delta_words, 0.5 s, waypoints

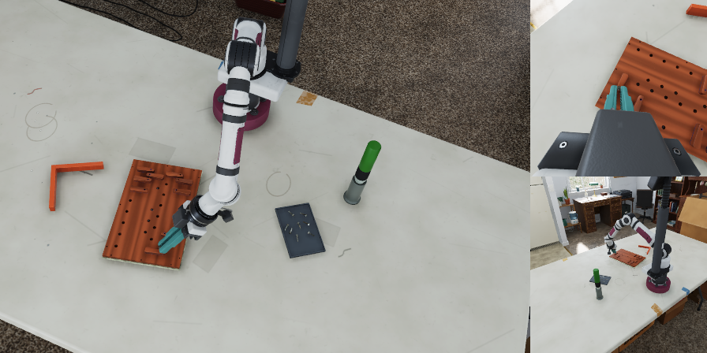R -114 1204 622, -56 81 -17, -25 3 97, 6. Camera 1255, 9 82 57, 99 -11 0

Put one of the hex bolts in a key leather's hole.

R down 3 tipaway 0 close 6
